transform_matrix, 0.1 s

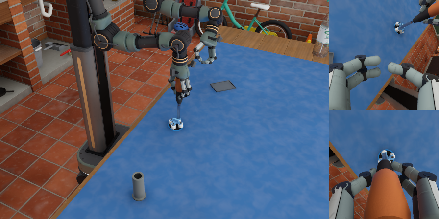R 444 -224 160, 2 -1 -100, 87 -50 2, 21, tips 0 -19 145, 12 20 146, -12 17 146. L 473 41 172, -5 -68 -74, -66 -53 53, 11, tips 0 15 129, 12 -14 131, -12 -13 131. Base. Camera 752 -1278 924, -26 75 -61, 94 34 1
right matrix: 0.498 0.867 0.017 0.444 0.867 -0.498 -0.011 -0.224 -0.001 0.020 -1.000 0.160; gripper: 0.021; thumb: 0.000 -0.019 0.145; index: 0.012 0.020 0.146; middle: -0.012 0.017 0.146
left matrix: 0.747 -0.663 -0.052 0.473 -0.515 -0.527 -0.676 0.041 0.421 0.531 -0.735 0.172; gripper: 0.011; thumb: 0.000 0.015 0.129; index: 0.012 -0.014 0.131; middle: -0.012 -0.013 0.131
base: 0.000 0.000 0.000

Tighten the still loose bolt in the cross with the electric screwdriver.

right matrix: 0.499 0.866 0.014 0.442 0.867 -0.499 -0.007 -0.223 0.001 0.015 -1.000 0.157; gripper: 0.006; thumb: 0.000 0.004 0.135; index: 0.012 -0.001 0.137; middle: -0.012 0.002 0.141
left matrix: 0.747 -0.663 -0.052 0.474 -0.515 -0.528 -0.675 0.041 0.420 0.531 -0.736 0.172
